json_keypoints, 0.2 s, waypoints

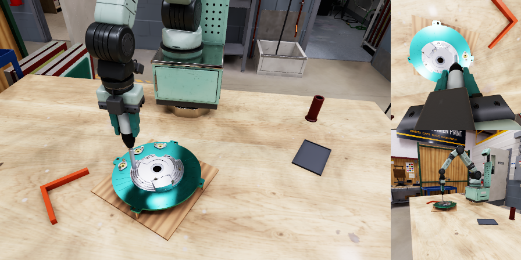R 437 -108 198, -1 0 -100, -2 -100 0, 35. Camera 916 107 600, -78 -6 -62, -11 99 3
{"arm": {"points": [437.9, -107.8, 318.0, 437.8, -80.1, 198.1, 436.6, -134.9, 198.0]}}

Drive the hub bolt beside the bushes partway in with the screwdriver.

{"arm": {"points": [437.8, -107.7, 317.3, 437.1, -97.4, 197.3, 436.8, -117.4, 197.3]}}
